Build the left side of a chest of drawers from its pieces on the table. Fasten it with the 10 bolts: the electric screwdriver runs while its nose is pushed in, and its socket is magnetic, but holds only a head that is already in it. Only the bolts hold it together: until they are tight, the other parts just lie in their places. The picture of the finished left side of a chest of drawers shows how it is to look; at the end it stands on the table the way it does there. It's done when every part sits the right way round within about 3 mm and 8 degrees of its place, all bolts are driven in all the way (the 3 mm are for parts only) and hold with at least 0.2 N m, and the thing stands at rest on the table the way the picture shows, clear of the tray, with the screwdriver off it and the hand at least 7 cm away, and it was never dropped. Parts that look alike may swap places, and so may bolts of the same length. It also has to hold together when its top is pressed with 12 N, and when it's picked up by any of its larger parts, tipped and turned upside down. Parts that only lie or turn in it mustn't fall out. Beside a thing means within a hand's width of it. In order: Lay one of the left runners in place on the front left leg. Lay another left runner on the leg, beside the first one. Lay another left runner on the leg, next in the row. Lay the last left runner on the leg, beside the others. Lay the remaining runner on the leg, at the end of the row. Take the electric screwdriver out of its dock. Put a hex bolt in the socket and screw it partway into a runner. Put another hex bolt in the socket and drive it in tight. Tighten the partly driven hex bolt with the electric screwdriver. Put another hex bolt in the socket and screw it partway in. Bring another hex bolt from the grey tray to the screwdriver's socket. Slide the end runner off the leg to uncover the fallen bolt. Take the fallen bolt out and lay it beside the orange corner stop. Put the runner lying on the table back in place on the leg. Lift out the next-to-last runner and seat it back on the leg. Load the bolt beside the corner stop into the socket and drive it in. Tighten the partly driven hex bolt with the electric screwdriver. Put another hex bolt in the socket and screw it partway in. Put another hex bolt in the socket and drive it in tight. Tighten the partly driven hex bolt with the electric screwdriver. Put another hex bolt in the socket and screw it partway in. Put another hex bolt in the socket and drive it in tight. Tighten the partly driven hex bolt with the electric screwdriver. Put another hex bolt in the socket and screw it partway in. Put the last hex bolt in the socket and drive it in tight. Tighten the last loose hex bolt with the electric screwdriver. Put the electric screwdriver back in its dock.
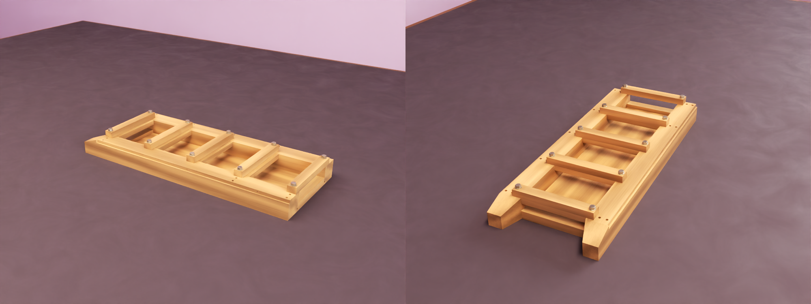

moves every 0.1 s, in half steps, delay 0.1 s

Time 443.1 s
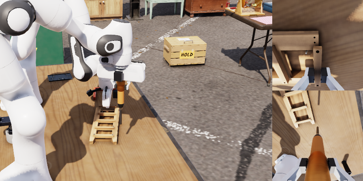C525 R485660594500600501597500478035e398566523 L465723672501600500501500600010e401581692

L503500539
L502504543
L501510539500498498500
L498516530
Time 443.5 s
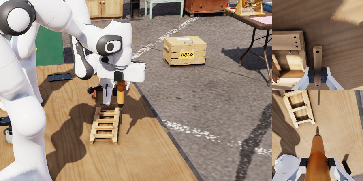C525 R485660594500600501597500477035e398566523 L466723680501600500501500600010e402581696

L499520518500500500500
L500520510
L499516504
L500512500
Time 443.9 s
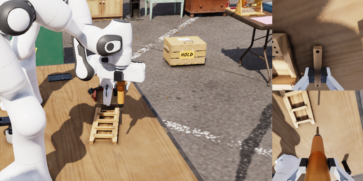C525 R485660594500600501597500478035e398566523 L465727684501600500501500600010e405583697

L500510500
L500510500
L500508500
L500506500
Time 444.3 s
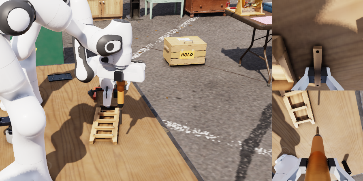C525 R485660594500600501597500478035e398566523 L465730684501600500501500600010e407585697

L500504500
L500504500
hold
L500500500500500500514
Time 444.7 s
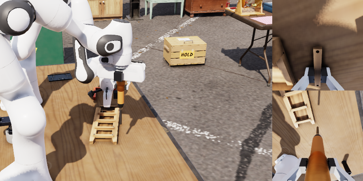C525 R485660594500600501597500477035e398566523 L465730684501600500501500600010e407585696

L500500500500500500512
hold
hold
hold
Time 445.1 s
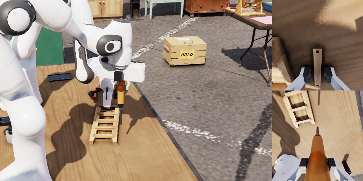C525 R485660594500600501597500478035e398566523 L465730684501600500501500600022e407585696

hold
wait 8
Le499500484
hold
hold
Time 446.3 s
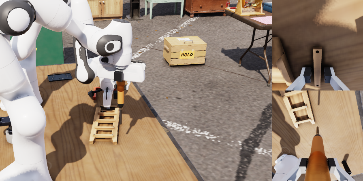C525 R485660594500600501597500478035e398566523 L465731684501600499501501600022e407585695

L502494500
L502486500
L500478500
L498472498500500500491
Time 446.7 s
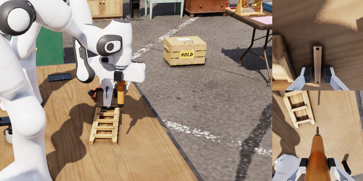C525 R485660594500600501597500477035e398566523 L465728684501600500501500600022e405583695

L498468489
L494468480
L488476467
L488484457
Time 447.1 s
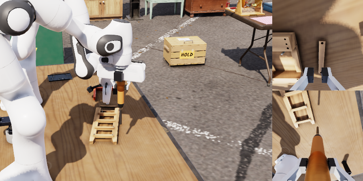C525 R485660594500600501597500477035e398566523 L464721680501600500501500600013e399579693

L483496450
L484500448500498502500
L484504454
L488506465
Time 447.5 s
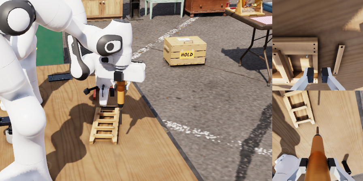C525 R485660594500600501597500478035e398566523 L461721669501600500500500600013e398579689

L492508478
L498506489
hold
hold
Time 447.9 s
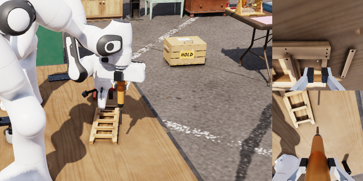C525 R485660594500600501597500477035e398566523 L460722666500600499500501600013e399579688

hold
L500500500
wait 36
L500502500
L498506500
L496510499
L498512502
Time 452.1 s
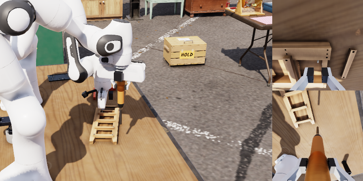C525 R485660594500600501597500478035e398566523 L460723666500600499500501600013e400580688

L500512502
L500512500
L500510498
L500508500
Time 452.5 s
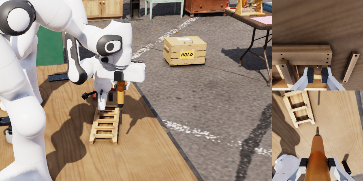C525 R485660594500600501597500478035e398566523 L459726666500600499500501600013e402581687

L500506500
L500506500
L500504500
L500504500
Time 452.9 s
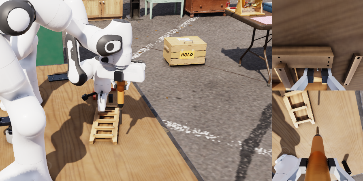C525 R485660594500600501597500478035e398566523 L459727666500600499500501600013e403582687

hold
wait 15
L500500500500500500487
hold
hold
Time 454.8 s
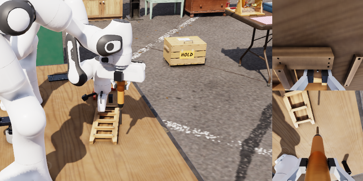C525 R485660594500600501597500478035e398566523 L459727666500600499500501600007e403582687

hold
L500498500
L500496500
L500494500
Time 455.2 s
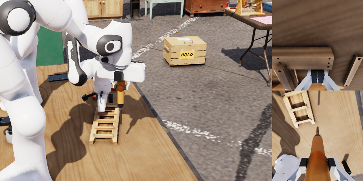C525 R485660594500600501597500478035e398566523 L459727666500600499500501600002e403582687

L502490500
L502484500
L504478499
L504474499
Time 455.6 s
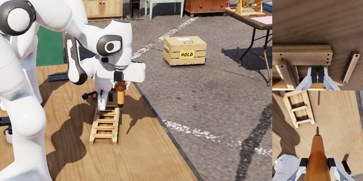C525 R485660594500600501597500478035e398566523 L460725666501600499500501600002e400580688

L504472501
L502474500
L500484500
hold
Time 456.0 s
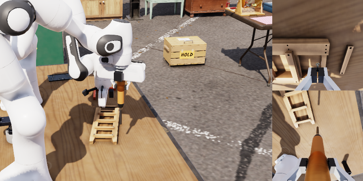C525 R485660594500600501597500477035e398566523 L460719666501600499500501600002e396578688

hold
hold
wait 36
L502500502
L504500511
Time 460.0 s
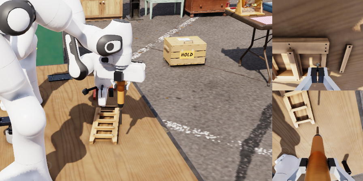C525 R485660594500600501597500478035e398566523 L460719666500600499500501600002e396578688

L506500522
L511500539
L514500554
L517500569500498498500
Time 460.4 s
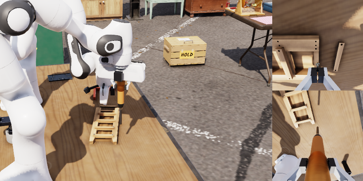C525 R485660594500600501597500478035e398566523 L463719674500600499500501600002e397578691

L520500575
L522502576
L519506571
L515514558500500500500
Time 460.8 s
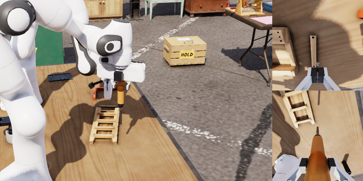C525 R485660594500600501597500477035e398566523 L467719690501600500499501600002e398579697

L512522543
L507528526
L504528513
L501522504
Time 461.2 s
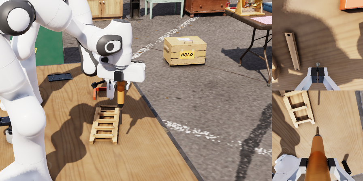C525 R485660594500600501597500478035e398566523 L469725696501600499499501600002e403582700

L500516500
L500512498
L500508500
L500504500
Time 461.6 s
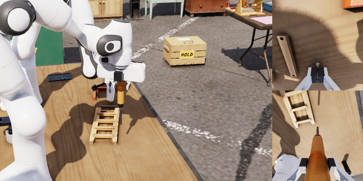C525 R485660594500600501597500478035e398566523 L469728697501600500500500600002e405584700

L500504500
L500504500
L500504500
hold
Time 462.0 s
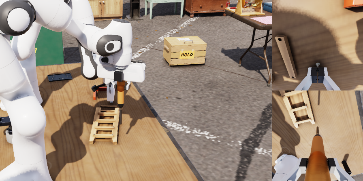C525 R485660594500600501597500477035e398566523 L469729697501600500500500600002e406584700

hold
hold
L500500500500500500526
hold
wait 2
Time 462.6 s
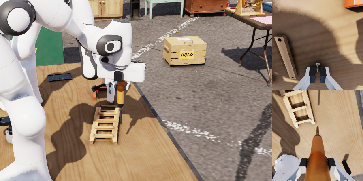C525 R485660594500600501597500478035e398566523 L469729696501600500500500600022e406585700

hold
hold
L500500502
L501500506
L500500512
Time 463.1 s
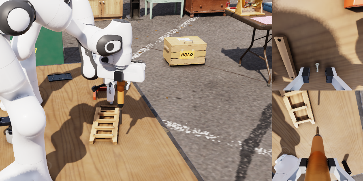C525 R485660594500600501597500478035e398566523 L469729697501600500500500600028e406585700

L499500514
L500500512
L502500511
L500500510
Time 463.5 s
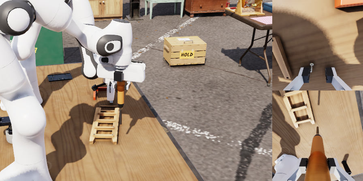C525 R485660594500600501597500477035e398566523 L469729700501600499500501600028e406585702

L500500510
L500500510
L500500508
L499498506
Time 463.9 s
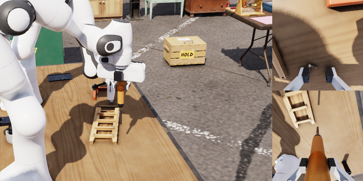C525 R485660594500600501597500478035e398566523 L469729702501600499500501600028e406585703

L499494504
L500488502
L500484502
L500482498500500500496
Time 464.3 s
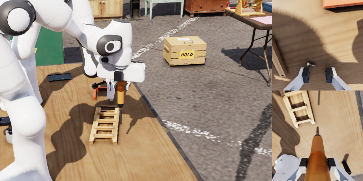C525 R485660594500600501597500478035e398566523 L469726702501600500500500600028e404583703

L500490492
L497498483
L493500472
L493498460
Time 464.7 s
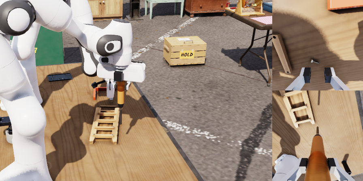C525 R485660594500600501597500478035e398566523 L468725699501600499499501600024e403582701

L491500449500502502500
L490500445
L491500449
L493500460
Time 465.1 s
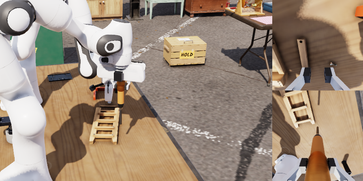C525 R485660594500600501597500478035e398566523 L466725688500600499500501600024e403582696

L493500472
L495500483
L498500491
hold
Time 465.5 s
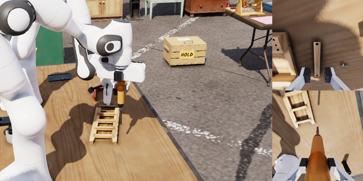C525 R485660594500600501597500477035e398566523 L465725684500600499500501600024e402581695

L500500500
hold
Le499500485
hold
hold
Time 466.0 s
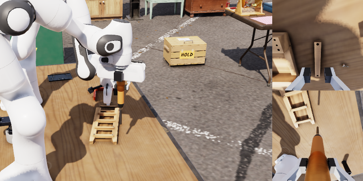C525 R485660594500600501597500477035e398566523 L465725684500600499500501600024e402581693

L500500502502500500500
hold
hold
hold
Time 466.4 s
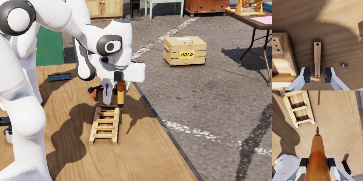C525 R485660594500600501597500477035e398566523 L465725684500600500500500600024e402581692

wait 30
L500506498
L500514498
L498520500
L500518502
